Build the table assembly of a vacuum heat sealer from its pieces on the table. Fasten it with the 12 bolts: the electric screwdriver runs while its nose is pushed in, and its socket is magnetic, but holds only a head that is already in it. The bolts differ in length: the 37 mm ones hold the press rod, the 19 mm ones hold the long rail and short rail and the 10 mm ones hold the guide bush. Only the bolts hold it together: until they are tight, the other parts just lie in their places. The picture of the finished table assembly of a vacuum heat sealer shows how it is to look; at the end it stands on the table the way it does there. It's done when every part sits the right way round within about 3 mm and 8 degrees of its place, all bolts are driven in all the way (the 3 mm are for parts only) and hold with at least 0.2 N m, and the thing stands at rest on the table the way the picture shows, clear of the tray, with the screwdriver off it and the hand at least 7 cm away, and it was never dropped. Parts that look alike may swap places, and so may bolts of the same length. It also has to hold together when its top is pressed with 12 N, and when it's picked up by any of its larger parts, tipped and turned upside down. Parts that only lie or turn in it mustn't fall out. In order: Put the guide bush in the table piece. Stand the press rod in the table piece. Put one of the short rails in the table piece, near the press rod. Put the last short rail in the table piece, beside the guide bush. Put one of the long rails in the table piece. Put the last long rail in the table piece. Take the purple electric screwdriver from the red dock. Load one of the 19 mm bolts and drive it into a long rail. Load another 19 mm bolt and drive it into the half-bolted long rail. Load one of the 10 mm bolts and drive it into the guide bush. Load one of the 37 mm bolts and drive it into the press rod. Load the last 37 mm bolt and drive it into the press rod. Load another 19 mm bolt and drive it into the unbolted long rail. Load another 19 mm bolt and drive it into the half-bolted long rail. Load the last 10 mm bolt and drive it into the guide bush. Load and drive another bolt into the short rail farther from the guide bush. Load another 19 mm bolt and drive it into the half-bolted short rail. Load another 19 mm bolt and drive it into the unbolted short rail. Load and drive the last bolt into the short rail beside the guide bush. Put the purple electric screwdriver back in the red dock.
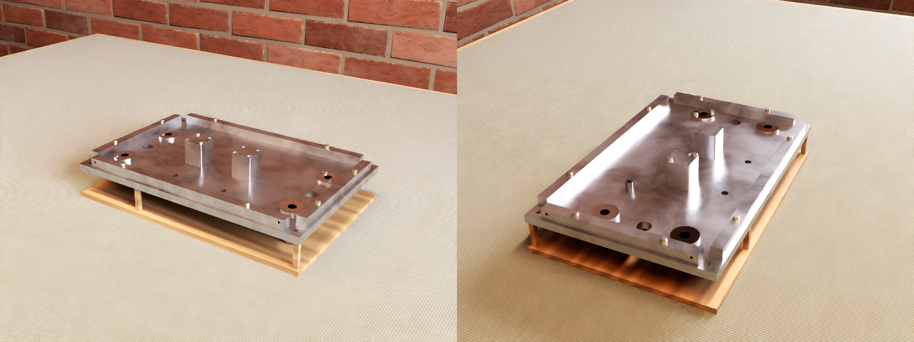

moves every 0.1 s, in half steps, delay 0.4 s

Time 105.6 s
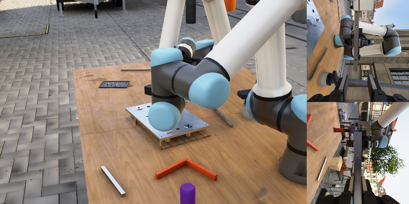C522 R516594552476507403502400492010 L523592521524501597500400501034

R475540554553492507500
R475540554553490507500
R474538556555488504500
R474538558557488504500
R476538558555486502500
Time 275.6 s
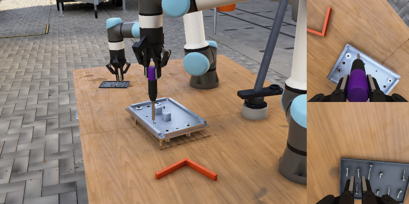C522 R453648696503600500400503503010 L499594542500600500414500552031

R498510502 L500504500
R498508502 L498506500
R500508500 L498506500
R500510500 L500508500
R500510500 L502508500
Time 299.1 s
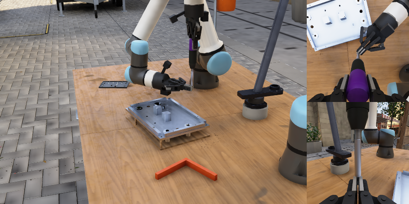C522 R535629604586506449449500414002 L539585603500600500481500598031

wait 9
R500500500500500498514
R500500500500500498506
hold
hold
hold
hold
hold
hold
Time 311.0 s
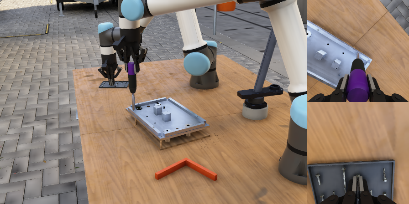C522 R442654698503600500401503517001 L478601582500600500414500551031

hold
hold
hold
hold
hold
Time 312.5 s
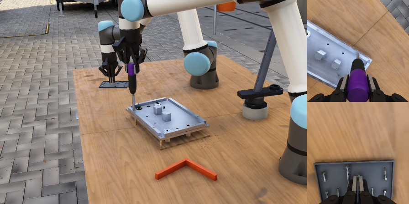C522 R443650697504600499401505515001 L478601582500600500414500551031

R578486422474474471500
R578486420472474472500
R576486423470474474500 L502510500
R578484420468474474500
R578482420468476476500
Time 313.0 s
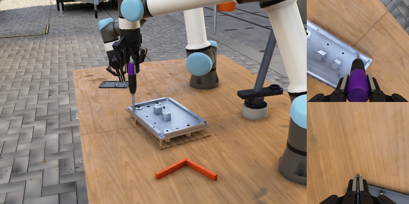C522 R458645682522597488402522495001 L478601582500600500414500551031

R576484423466476476500
R574484425465478479500
R573486427467482478500
R573486427465482481500 L500508500
R575486427463482481500
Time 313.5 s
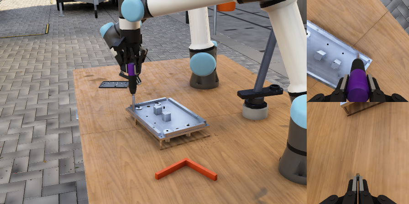C522 R481641659550582471416538462001 L479602582500600500414500551031

R578484424461484481500
R578484424461486479500
R574484425459488481500 L500510500
R576484423457488482500
R574484425459492483500
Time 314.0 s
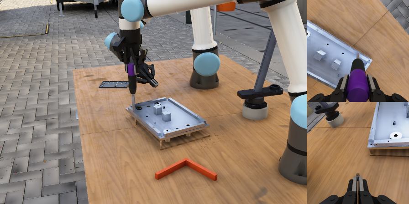C522 R501637638569560460432534435001 L478602582500600500414500551031

R575484427459494483500
R570486434460494485500
R562488439464496485500 L500510498
R546492453472498488500
R530494470483500492500
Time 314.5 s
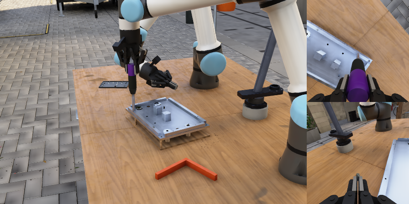C522 R520633619581534452444519419001 L478602583500600500414500551031

R514496484492502497500
L502510500
hold
hold
R500502500 L500510500
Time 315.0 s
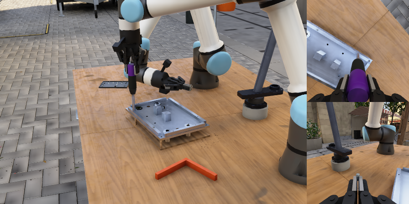C522 R535629605586511449449500414001 L478602582500600500414500551031

hold
hold
hold
hold
hold
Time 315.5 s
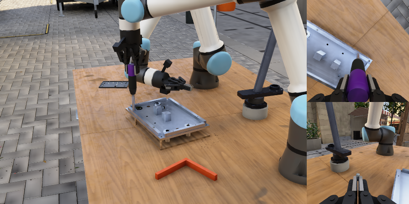C522 R535629605585511449448500414001 L478602582500600500414500551031

L500512500
hold
hold
hold
L502512500
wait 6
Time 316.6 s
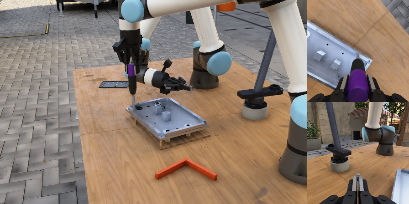C522 R535629605585511449448500414001 L478602582500600500414500551031

hold
hold
hold
hold
hold
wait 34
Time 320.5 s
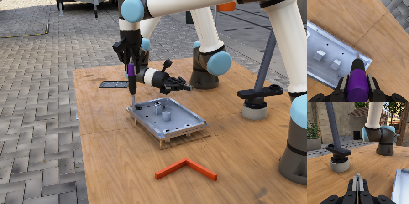C522 R535630605585511449448500414001 L478602582500600500414500551031

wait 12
L500508500
L502502500
L502496500
L511490505
L526482511
L549470519
L566468525
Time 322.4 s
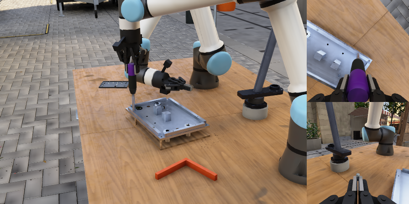C522 R535630605585511449448500414001 L479601582499600500414499551031

L583466531
L592464534
L594464535
L596464535
L598464535
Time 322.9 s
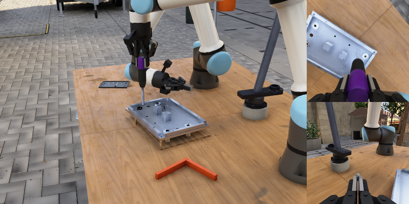C522 R535630605585511449448500414001 L490596587500600500414500551031

L595466533
L589466532
L587470532
L575478528
L560486522
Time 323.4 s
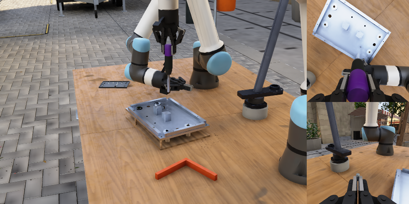C522 R535630605585511449448500414001 L514587595499600500414499551031

L538492515
L519500507
L506504503
hold
L500498500
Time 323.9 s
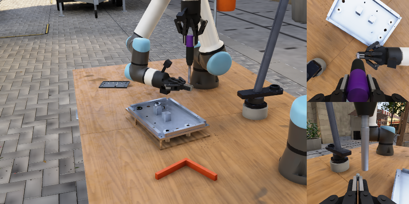C522 R535630605585511449448500414001 L536581603499600500414499551031

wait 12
L500500500
L500502502
L498506502
R500498500 L498508502
L500508500
L502506500
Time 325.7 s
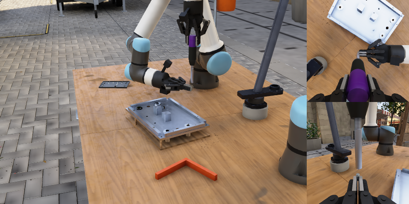C522 R535630605585511449448500414001 L538581604500600500414500551031

L502506500
L500506500
L500506500
L498508500
L500508500500508500500
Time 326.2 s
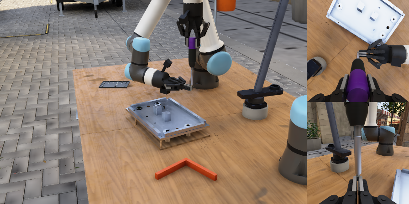C522 R535629605585511449448500414001 L538584604500600500414500551031

L500506500502534500500
L502506500500560500500
L502504498500574500500
L503502495500574500500
L501502496500574500500
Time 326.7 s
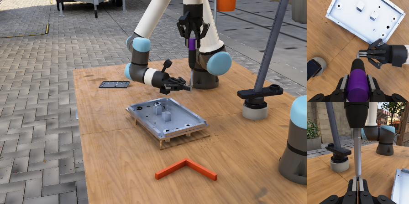C522 R535630605585511449448500414001 L538585604500600500415500553031

L499504496500574500500
L500504498500572498500
L500502500500556500500
L502502500500506500500
L500502502500462500500
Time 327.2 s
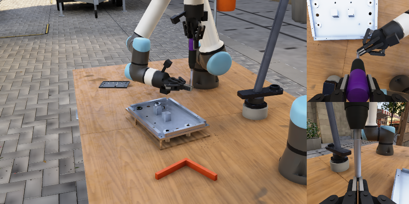C522 R535630605585511449448500414001 L539585604499600501464499593031

L500502502500466500500
hold
hold
hold
hold
